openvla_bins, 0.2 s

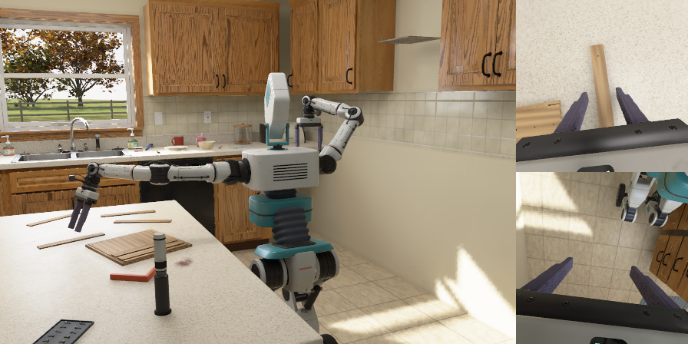R 281 -133 2546, 1 99 16, -93 7 -37, 128. L -777 235 1951, -30 94 -14, -68 -11 72, 62. Base. Camera 594, -1 -99 -16

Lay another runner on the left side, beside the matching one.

128 128 128 128 128 128 255 128 136 129 128 128 128 124 128 128 128
